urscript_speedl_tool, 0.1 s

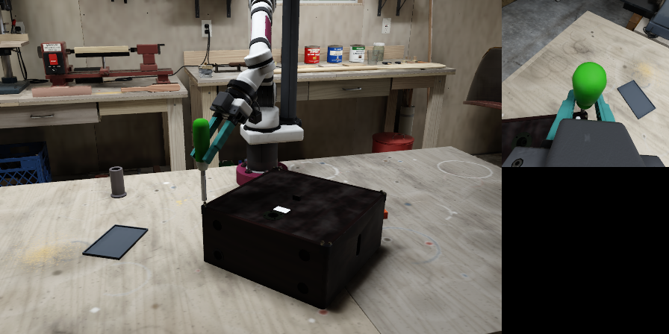R -101 296 887, -50 71 -49, -70 0 71, 29. Camera 553, 0 34 94, 100 0 0

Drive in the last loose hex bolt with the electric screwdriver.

speedl(in_tool([-0.015, -0.003, 0.012, 0.00, 0.00, 0.00]), a=5)
rq_move(255)
